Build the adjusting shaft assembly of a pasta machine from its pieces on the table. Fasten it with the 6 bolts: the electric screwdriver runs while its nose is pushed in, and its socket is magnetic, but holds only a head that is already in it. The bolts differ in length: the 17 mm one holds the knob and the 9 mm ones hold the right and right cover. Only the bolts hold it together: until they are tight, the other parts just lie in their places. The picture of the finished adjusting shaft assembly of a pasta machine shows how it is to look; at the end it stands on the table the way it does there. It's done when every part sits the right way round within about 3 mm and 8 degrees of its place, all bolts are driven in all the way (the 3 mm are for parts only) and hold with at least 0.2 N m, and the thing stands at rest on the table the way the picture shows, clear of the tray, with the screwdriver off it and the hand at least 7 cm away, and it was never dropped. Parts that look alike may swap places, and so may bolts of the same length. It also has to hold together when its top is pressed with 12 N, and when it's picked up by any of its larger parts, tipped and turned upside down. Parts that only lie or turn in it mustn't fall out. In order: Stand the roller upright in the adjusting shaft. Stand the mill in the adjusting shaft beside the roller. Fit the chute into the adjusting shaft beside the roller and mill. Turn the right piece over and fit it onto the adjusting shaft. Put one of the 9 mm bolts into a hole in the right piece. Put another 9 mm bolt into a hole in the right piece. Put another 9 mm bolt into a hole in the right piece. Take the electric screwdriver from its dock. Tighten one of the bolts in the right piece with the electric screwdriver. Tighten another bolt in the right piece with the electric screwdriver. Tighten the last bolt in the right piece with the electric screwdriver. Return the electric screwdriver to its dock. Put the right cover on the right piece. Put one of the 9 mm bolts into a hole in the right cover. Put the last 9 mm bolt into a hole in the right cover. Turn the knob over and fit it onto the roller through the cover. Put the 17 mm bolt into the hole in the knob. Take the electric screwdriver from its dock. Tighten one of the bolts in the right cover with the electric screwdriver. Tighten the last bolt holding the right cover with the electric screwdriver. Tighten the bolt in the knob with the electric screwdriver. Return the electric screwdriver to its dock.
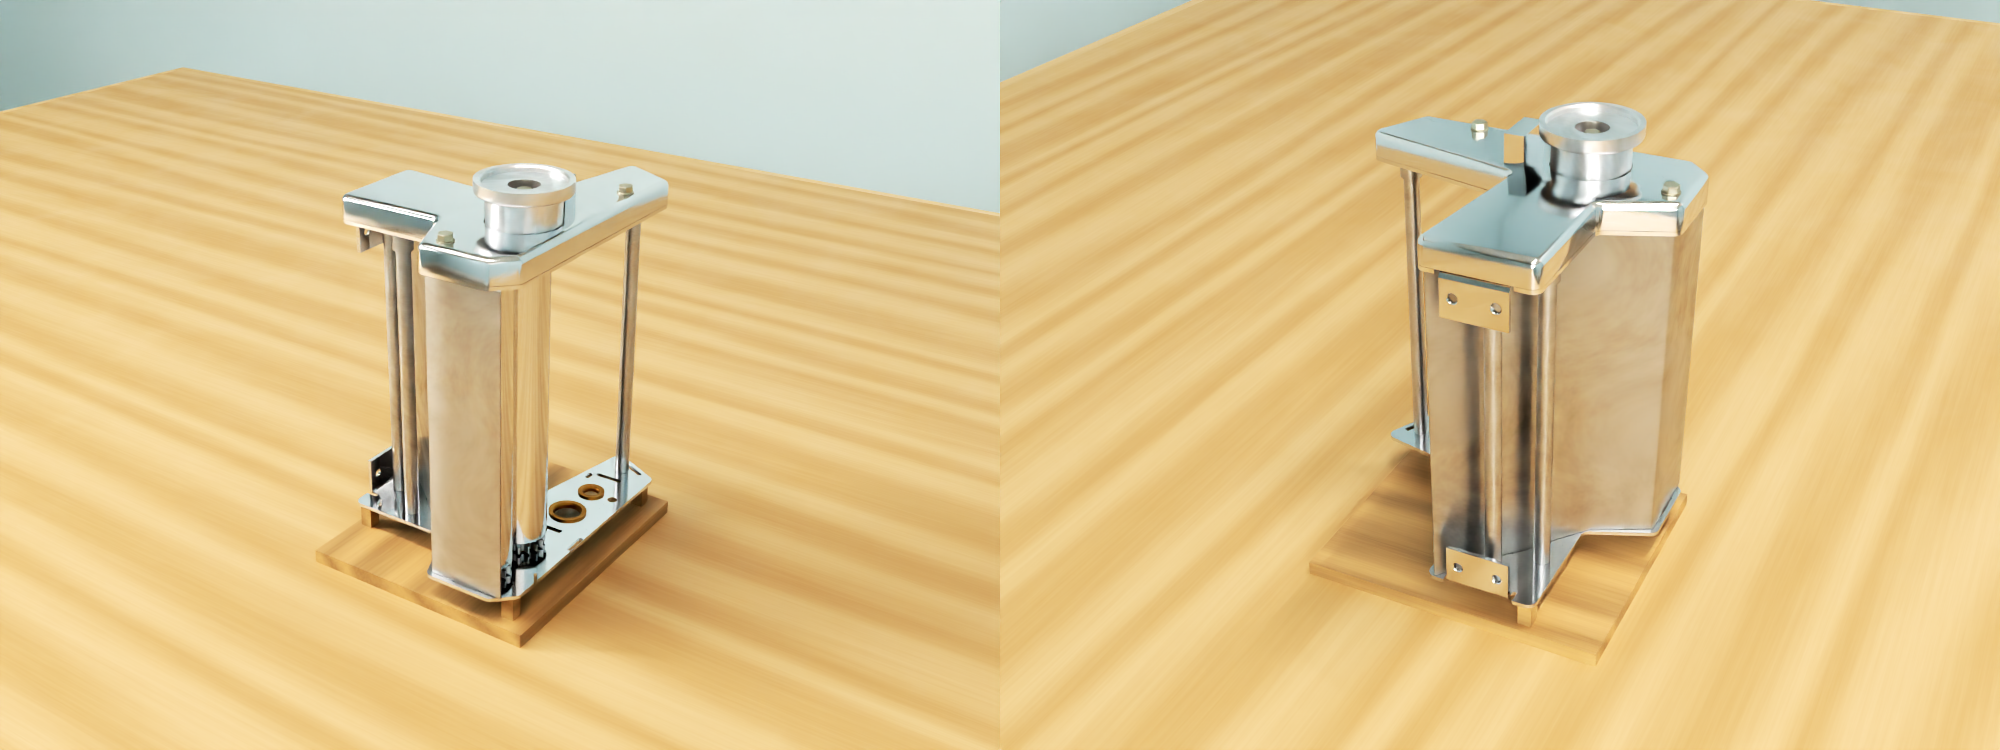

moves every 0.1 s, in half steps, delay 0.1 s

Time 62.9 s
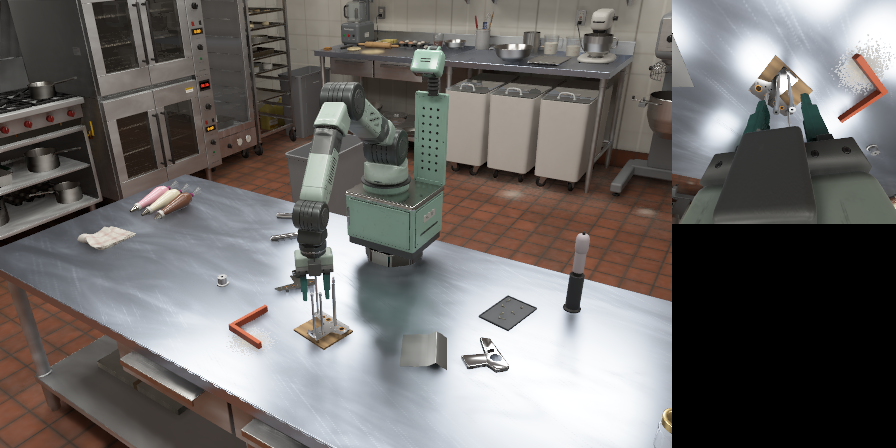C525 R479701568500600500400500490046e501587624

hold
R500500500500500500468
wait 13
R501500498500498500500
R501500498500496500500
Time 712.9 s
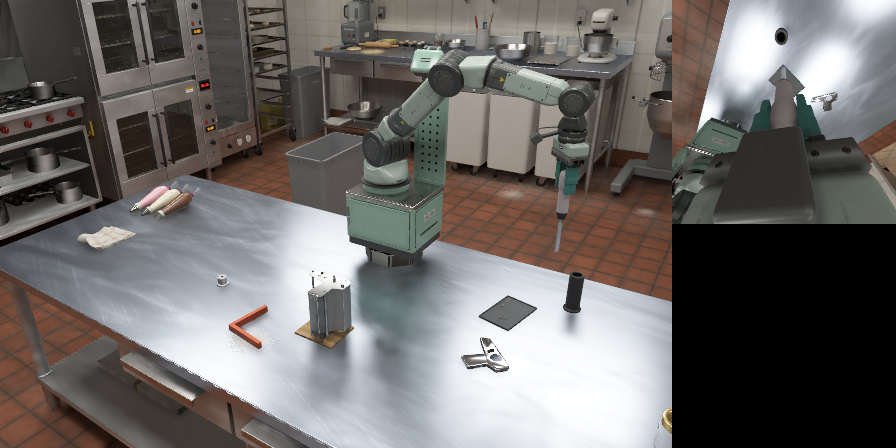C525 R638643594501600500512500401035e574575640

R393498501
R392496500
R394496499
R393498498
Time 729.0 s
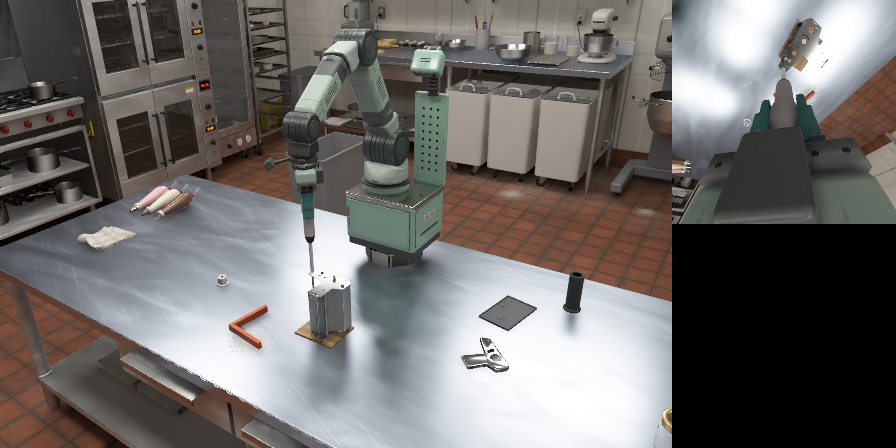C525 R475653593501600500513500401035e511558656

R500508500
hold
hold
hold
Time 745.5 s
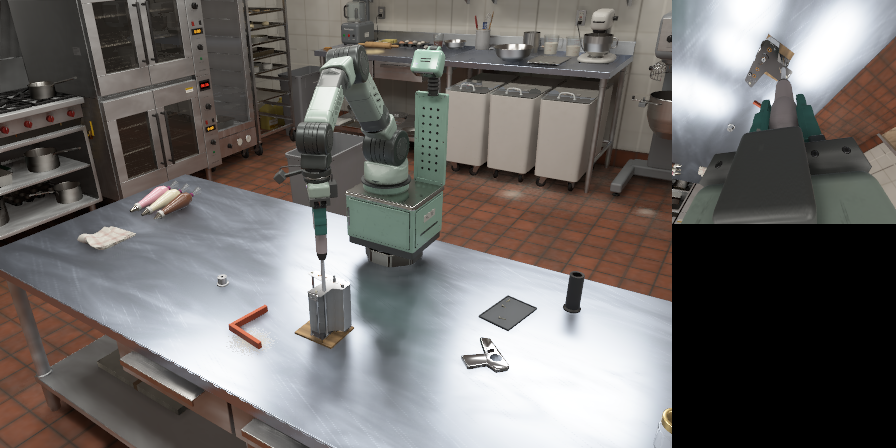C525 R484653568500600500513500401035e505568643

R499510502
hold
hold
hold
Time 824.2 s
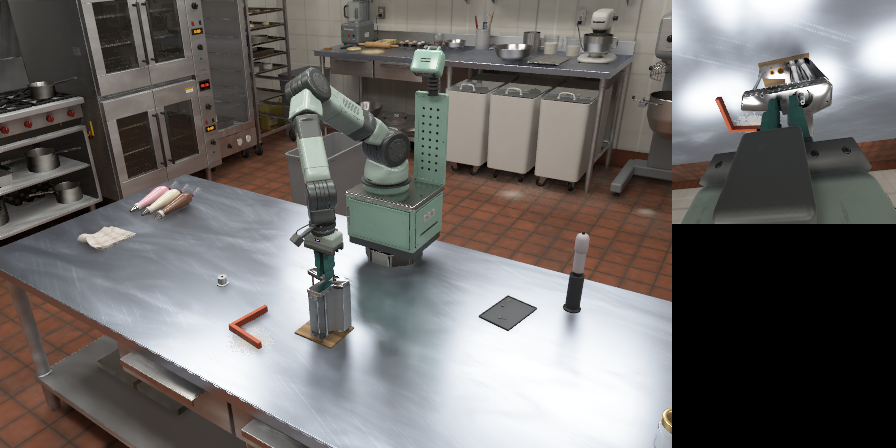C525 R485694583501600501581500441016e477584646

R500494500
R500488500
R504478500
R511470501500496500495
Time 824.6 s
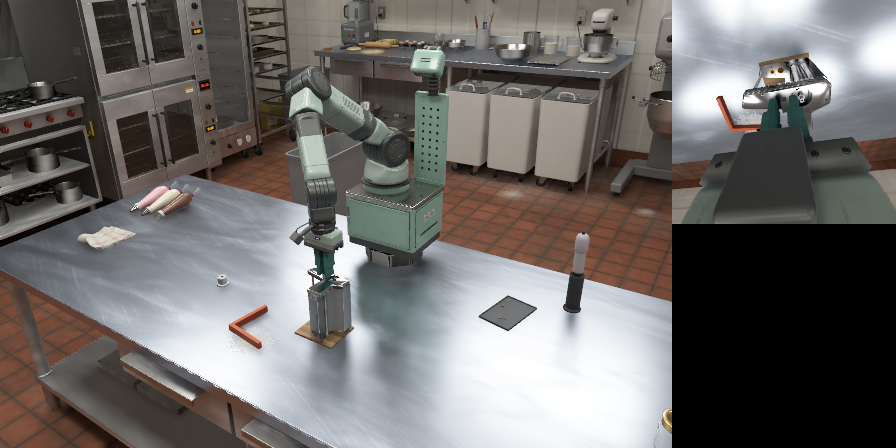C525 R485692583501600501581500441016e478583646

R528470504503490499500
R546480508504486498500
R568498509504480498505
R584514511506474497500
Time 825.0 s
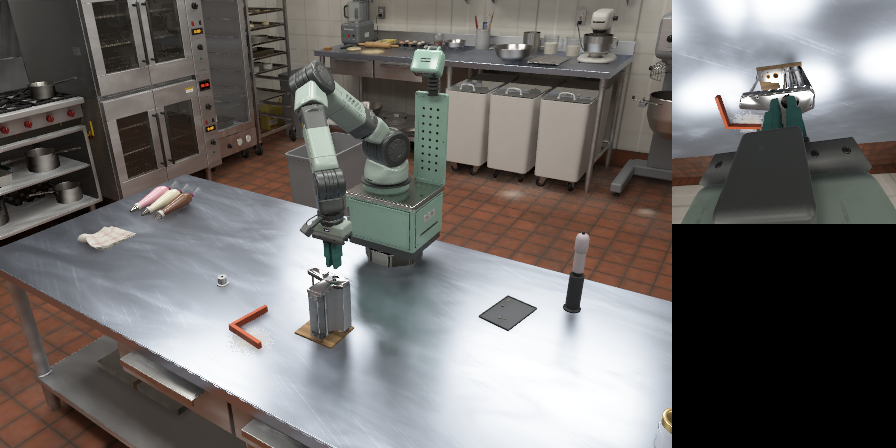C525 R493687584501600503585500448011e480580648

R593524511506470497500
R593526511506470497500
R597528507506470497500
R595528504508470498500
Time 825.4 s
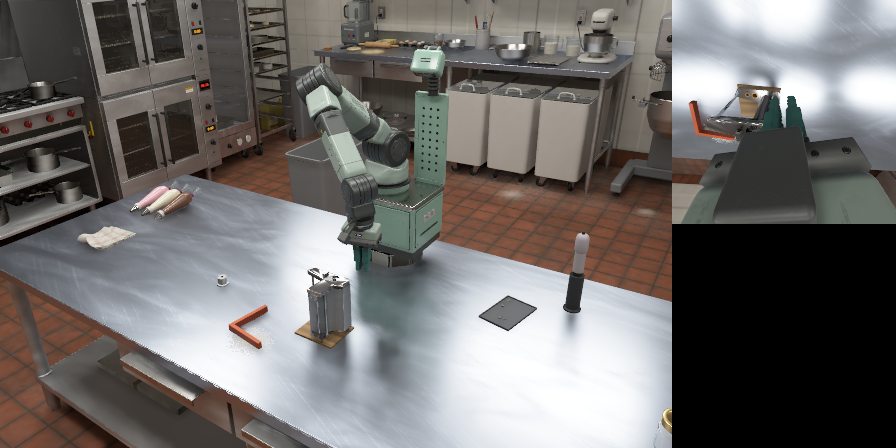C525 R513692587502600508595501468011e485581641

R596528502508470498500
R597528500508470498500
R596528502505470499500
R594528505505470499500
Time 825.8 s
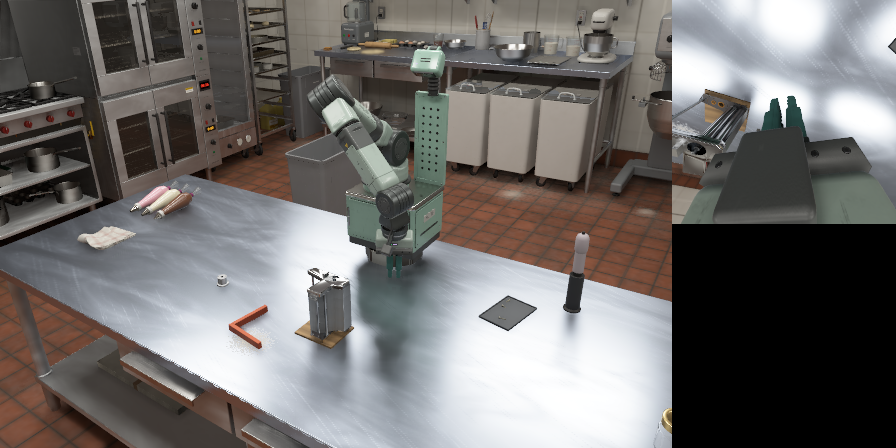C525 R534698587501599514600501490011e493587629

R593528511507472500500
R592526513507472500500
R594526517507470500500
R590526519506470501500
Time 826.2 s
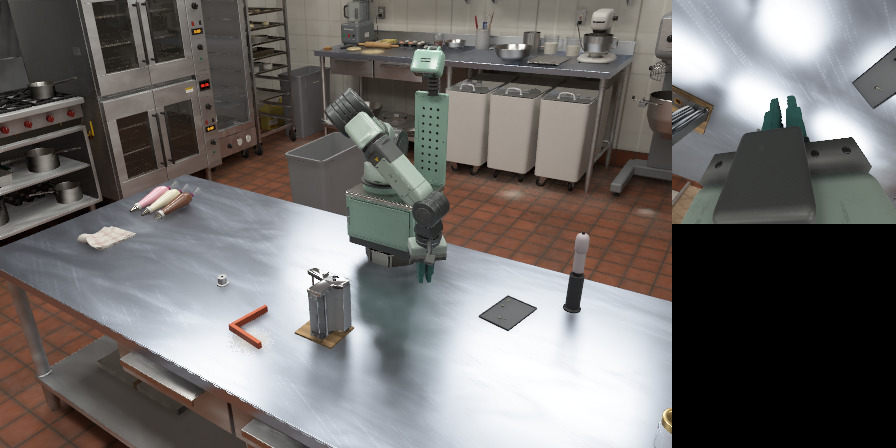C525 R554704590497598519599500512011e505593618

R593528523506470501500
R592528525506470501500
R591528527506468501500
R589528526506468501500
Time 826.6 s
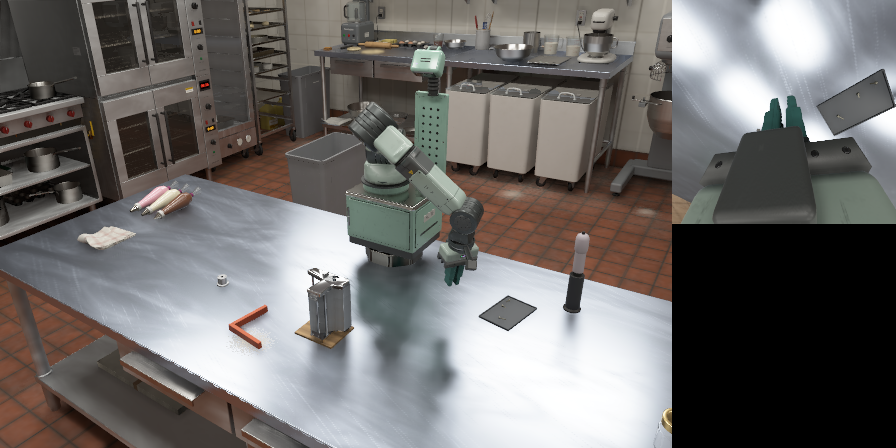C525 R574710595491597523594500535011e520601609

R588528520505470503500
R588528516505470503500
R587530513505470503500
R584532511505472503500
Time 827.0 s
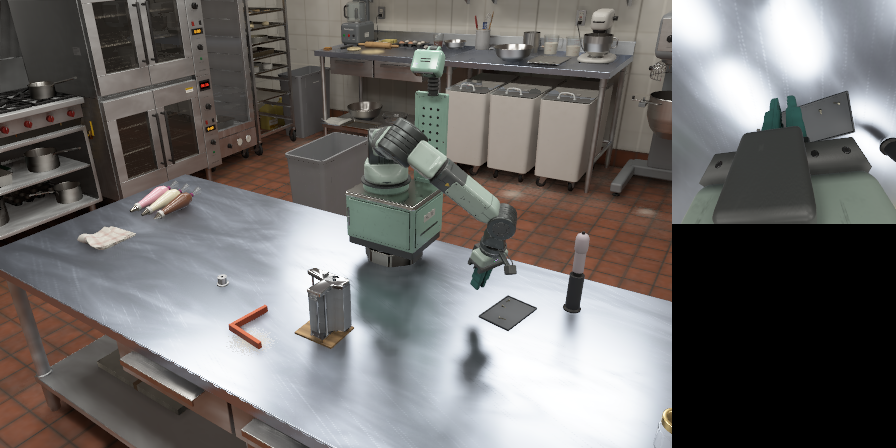C525 R593717599483596524583500556011e538610604

R567532508503476502500
R549530507502482501500
R529524505502490501500
R513516501
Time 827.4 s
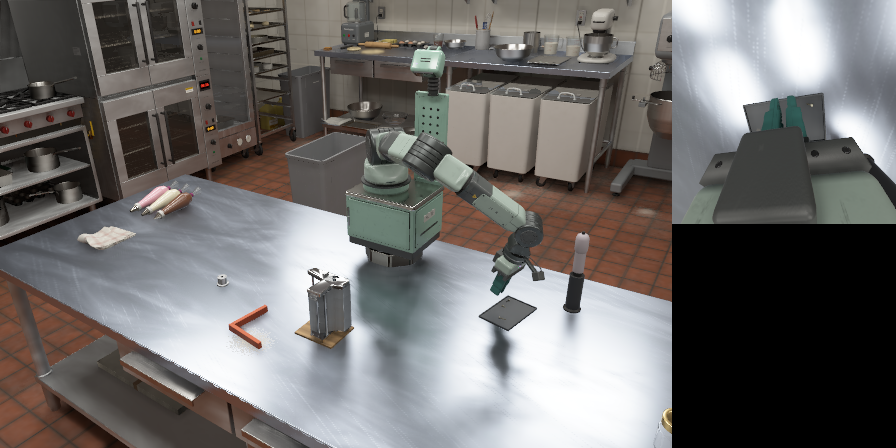C525 R607723602478595524573500569011e554620603

R504508500
hold
hold
hold
hold
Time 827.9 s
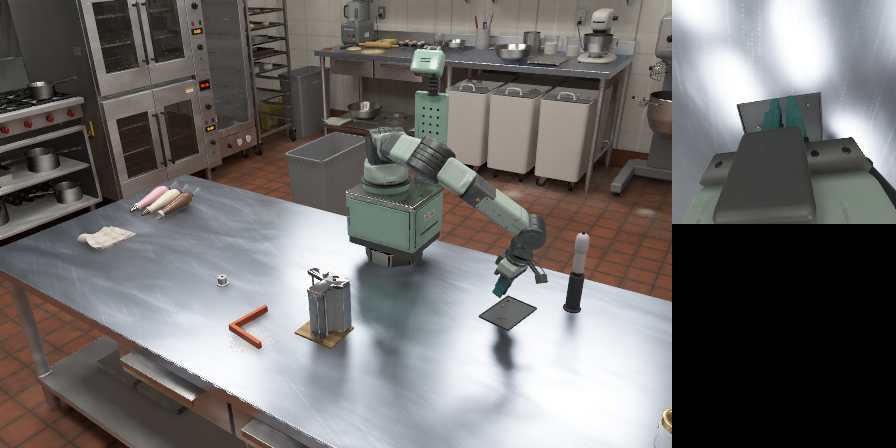C525 R608725602477594524572500569011e556623603

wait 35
R500502500
R501504498
R501508498
R501516498500498500500
R502522497
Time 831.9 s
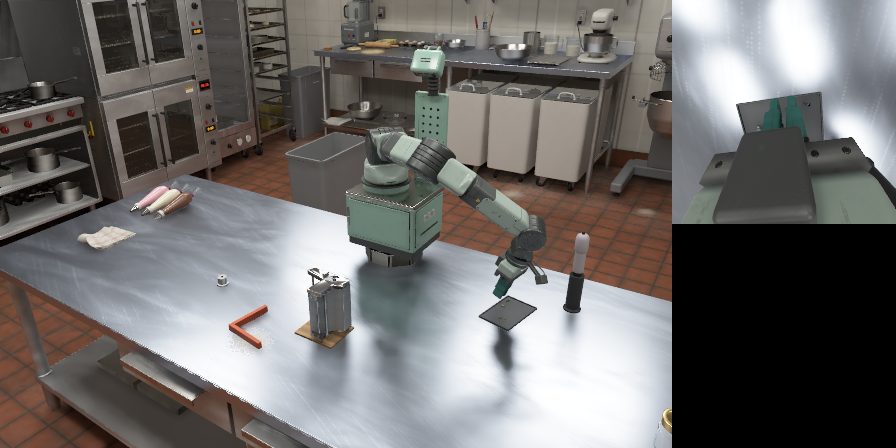C525 R608726601477594524572500569011e556623603

R502522497
R504520498
R503514499
R500508500500498500500
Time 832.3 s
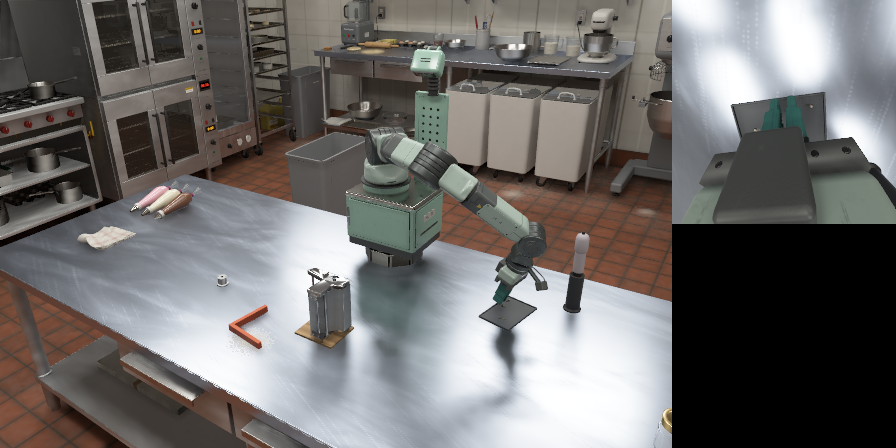C525 R608730601477594524572500570011e558627603

hold
hold
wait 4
R502502501
R502506501
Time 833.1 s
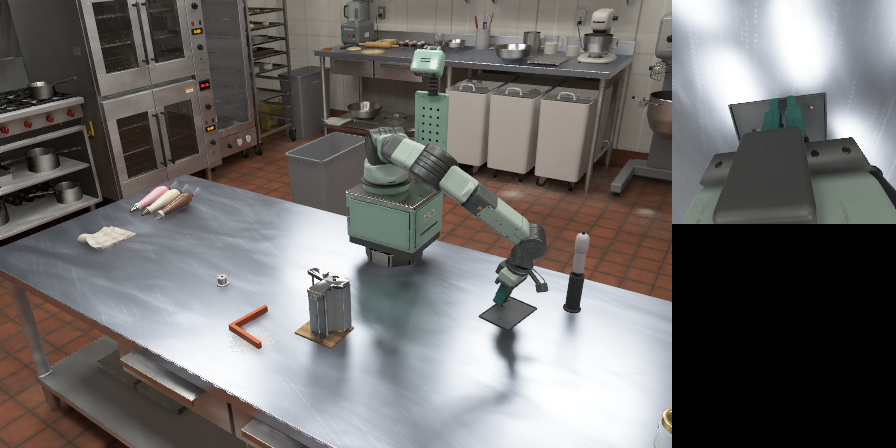C525 R608731601477594524571500570011e558628603

R500508500
R500508500
R500506500
R500506500
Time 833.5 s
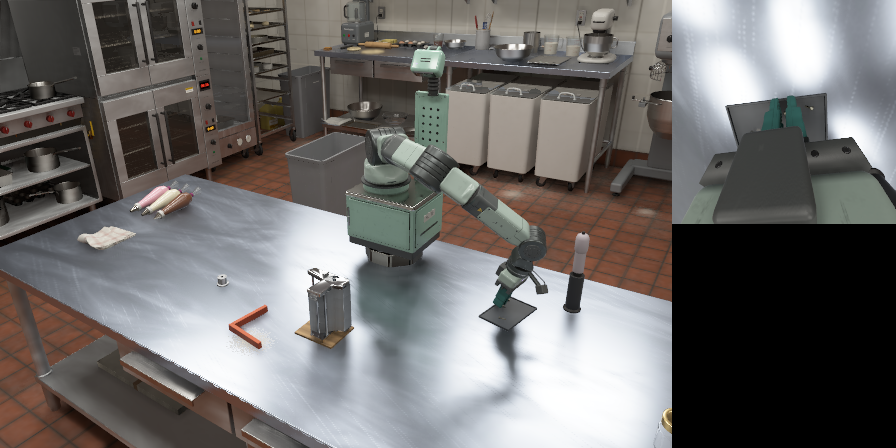C525 R608733601477594524571500570011e558629603

R500506500
R500500500
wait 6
R500500500500500500489
hold
hold
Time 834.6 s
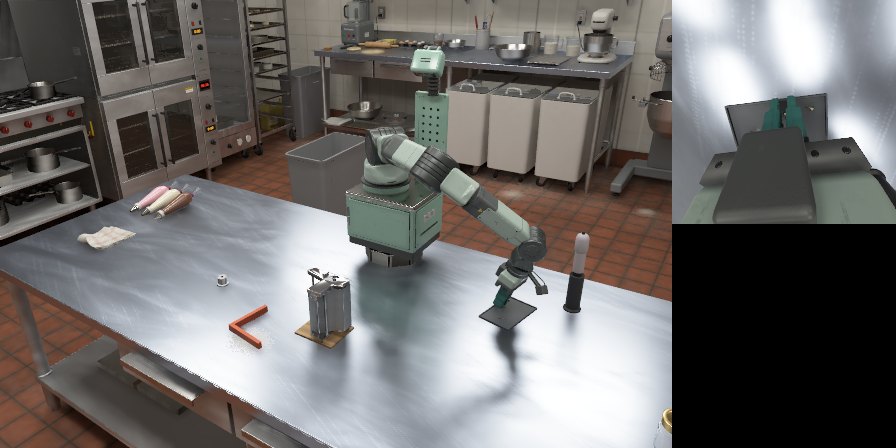C525 R608733601477594524571500570011e559629603

hold
hold
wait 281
R500496500
R500490500
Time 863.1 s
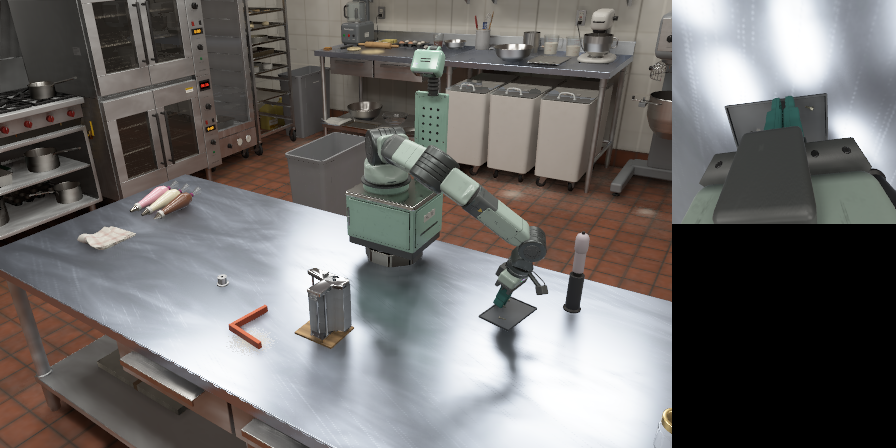C525 R608733601477594524571500570006e559629603

R498484499499502502500
R496476500498506503500
R491474499497510505500
R485476498494516510500
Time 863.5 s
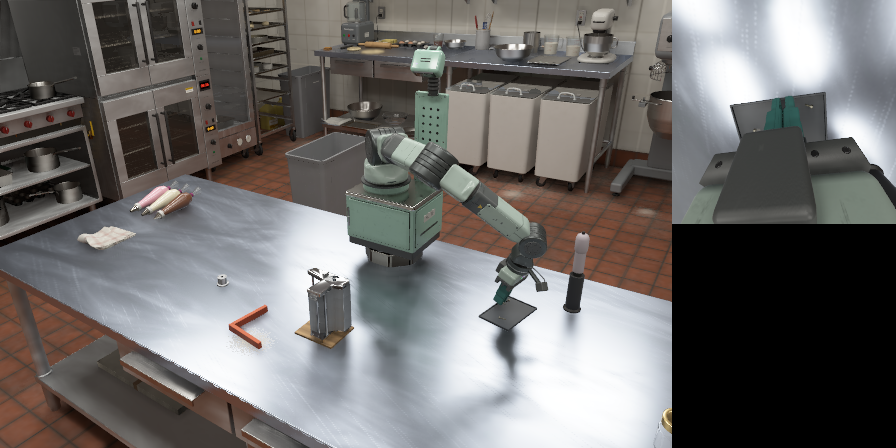C525 R608730601476594523573501569006e558626603

R479480497492524514500
R475484495490528517500
R472488493489530519500
R472490496489530519500
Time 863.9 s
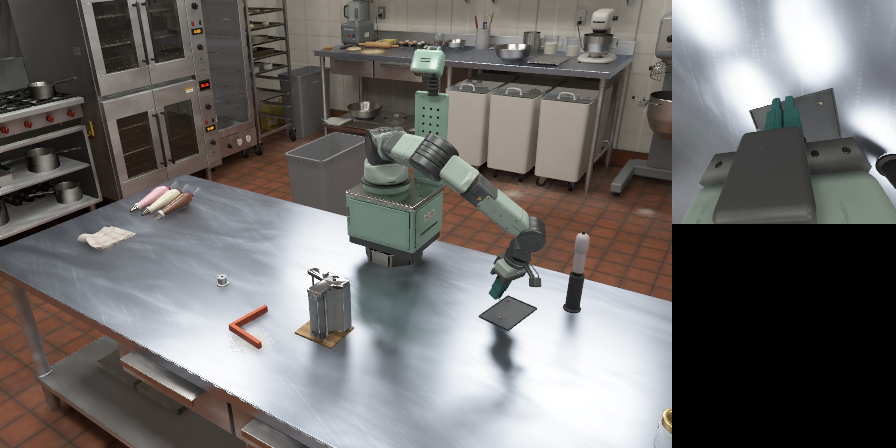C525 R604725600471593522582513555006e558621604

R472490496487530518500
R472490496487530518500
R472488496487530518500
R472490496486530517500
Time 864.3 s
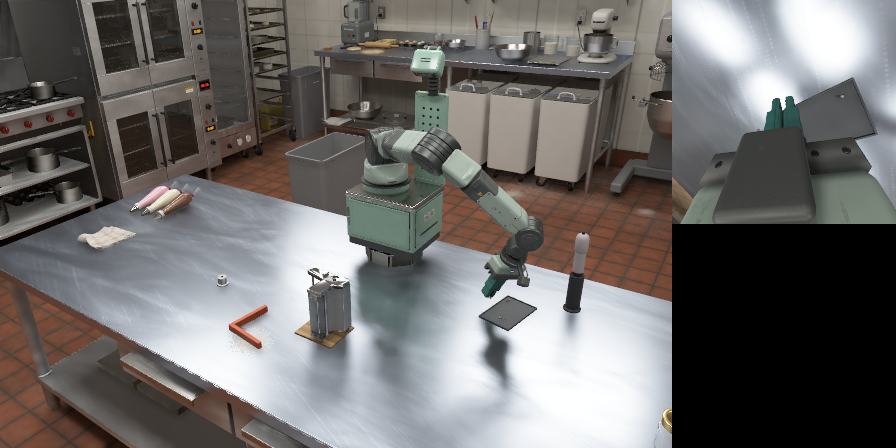C525 R597723599463591521590529533006e560617606

R472490493486528517500
R473488494486528517500
R472490496483530518500
R472490496483528518500
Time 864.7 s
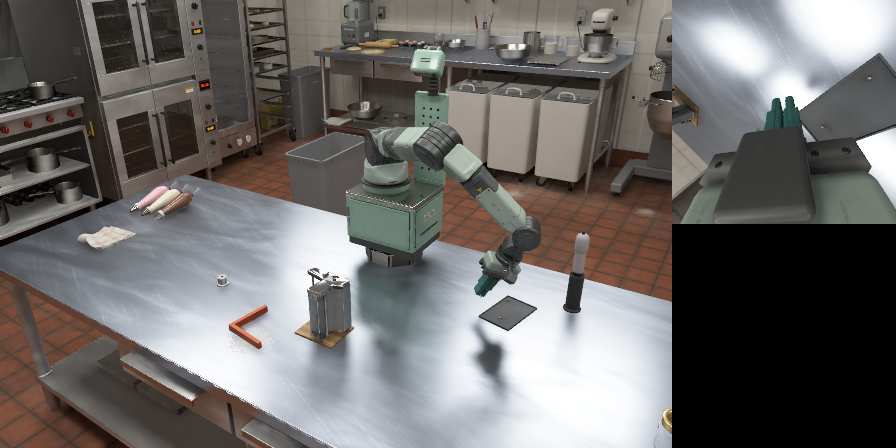C525 R592721598456588520590542509006e561614607

R473488494483528518500
R471490495483528518500
R471490495481528517500
R472488496481526517500
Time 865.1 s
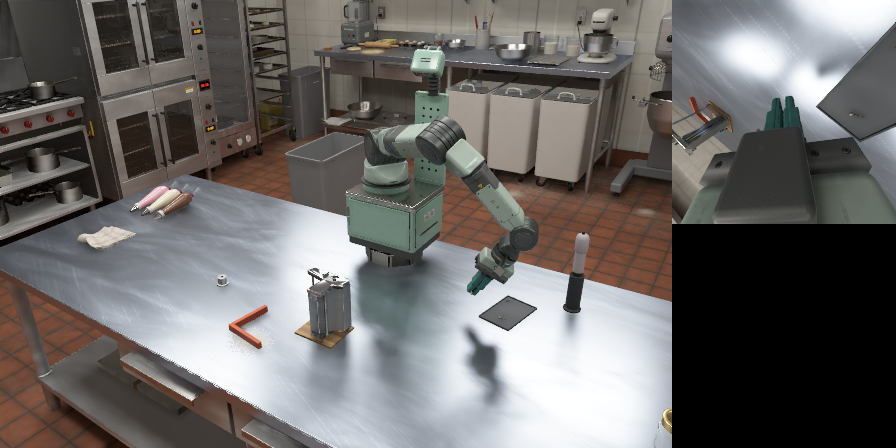C525 R585718597449584519583554484006e563611609

R472488496481526517500
R472490496479526516500
R475490495479526516500
R475488495479526516500
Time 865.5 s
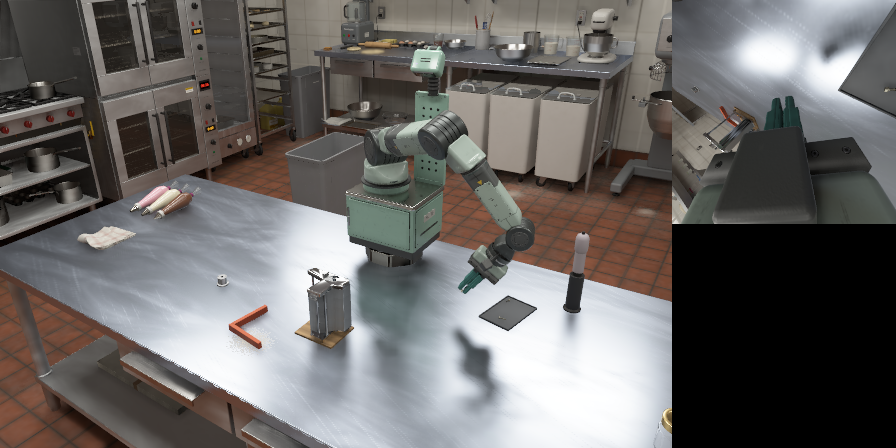C525 R579716596443580518570559459006e565608610

R473488494478526518500
R473490494478526518500
R475490495478524515500
R475488495476524514500
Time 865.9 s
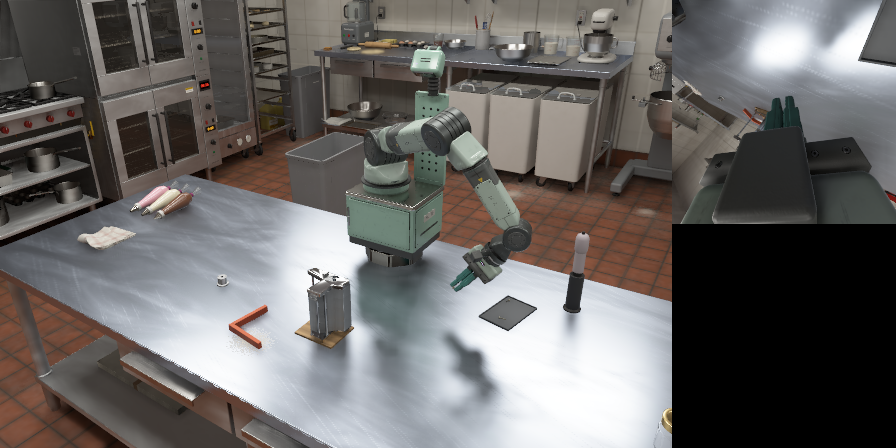C525 R573714594437575517552558437006e567606612

R472488496475524516500
R472490496475524516500
R472490496475524516500
R472490496475524516500
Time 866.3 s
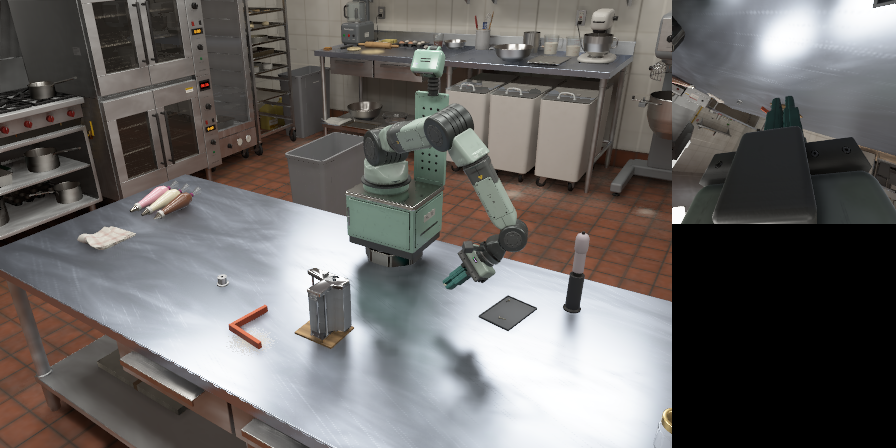C525 R568711593431571515533549420006e569604614

R474488497475522516500
R475488495475522516500
R473488494473522515500
R474490492473520515500
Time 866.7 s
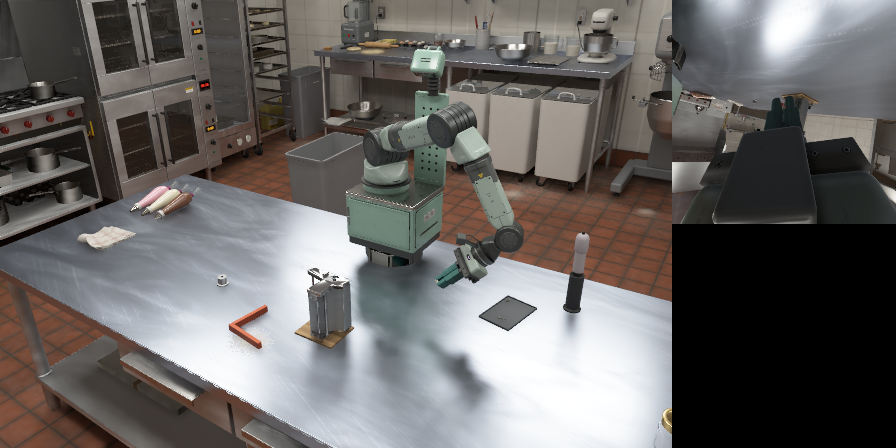C525 R562709592426566514513535407006e571603615

R474490492471520514500
R473490494470520515500
R473488494470520515500
R476488493471518514500e503500502
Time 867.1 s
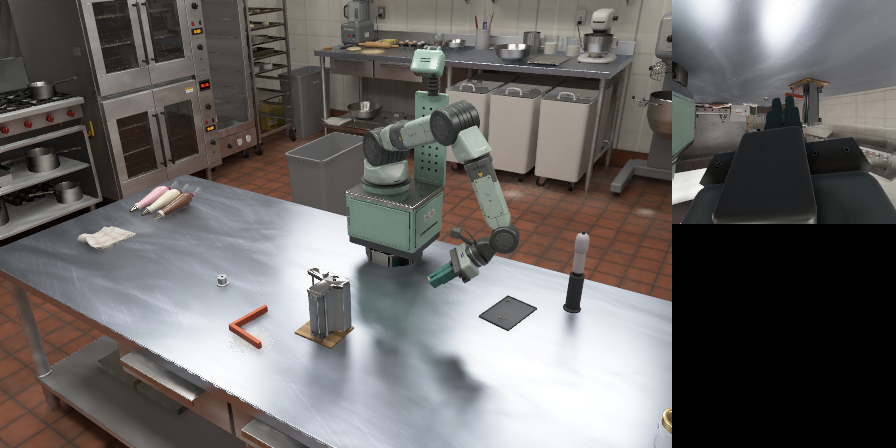C525 R556707591422561513495514401006e573602617

R476488493474518513500
R480492495477516512500
R486494497483512509500
R489496499490508506500
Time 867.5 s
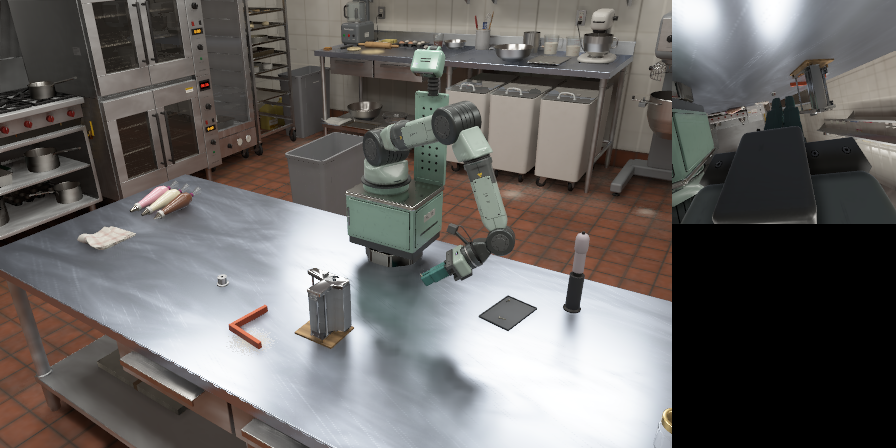C525 R551704590417555512481493402006e574603617

R494498499494504503500
hold
hold
hold
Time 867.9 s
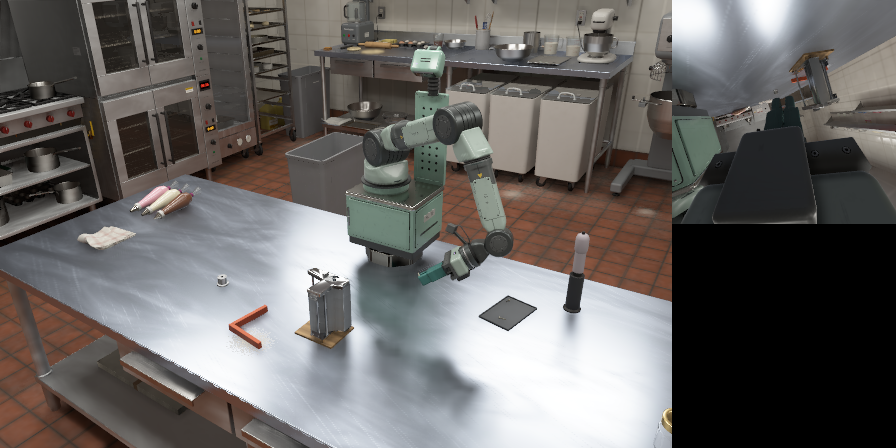C525 R550704589416553512478487403006e575603618

hold
R500500500498500499500
R496498500495502501500
R492496498491506504500
R488494498484508507500
R483492497479512509500
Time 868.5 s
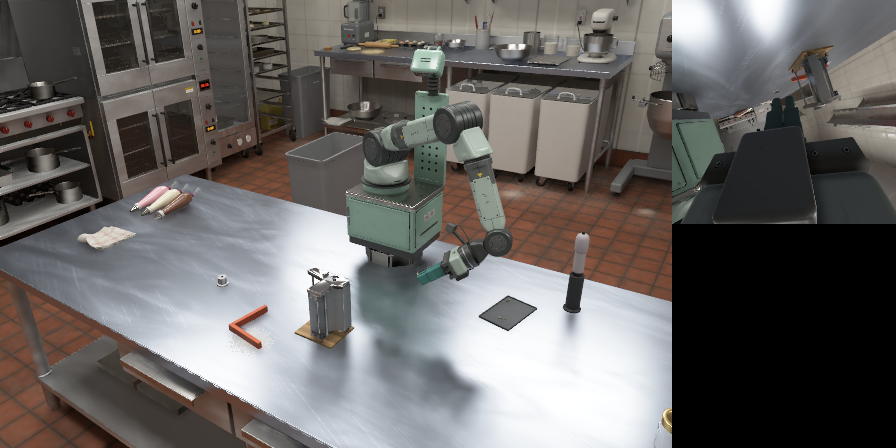C525 R548703589416553512475481405006e575602618

R477490496472514512500
R474488497469516514500
R474488497469516514500
R472488496467516513500
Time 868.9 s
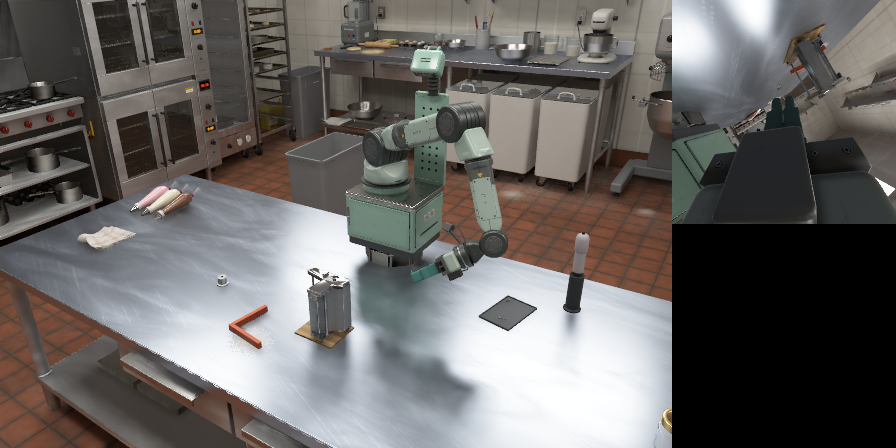C525 R544701588412547510468460414006e577603619

R472490496467514513500
R474490497468514512500
R474488497468514512500
R475488495465514512500
